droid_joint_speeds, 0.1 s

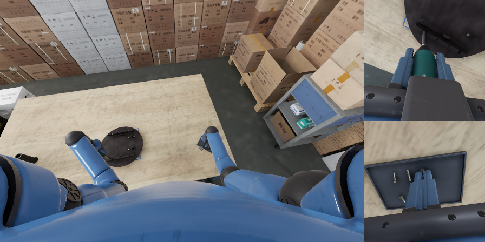R joints -4 8 59 -1 -67 34, 453 -190 17, 2 -1 -100, 49 87 0, 2. L joints 44 3 96 0 -100 -14, 352 478 181, 0 0 -100, 50 -87 0, 36. Torso joints 844. Base. Camera 97 -2 993, 50 -1 -87, -2 -100 0

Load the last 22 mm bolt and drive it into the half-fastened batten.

[0.02, -0.09, 0.37, 0.05, -0.33, 0.01, 1.00, 0.00, 0.00, -0.06, 0.00, 0.06, 0.00, 0.72, 0.000, 0.000, 0.000, 0.00]
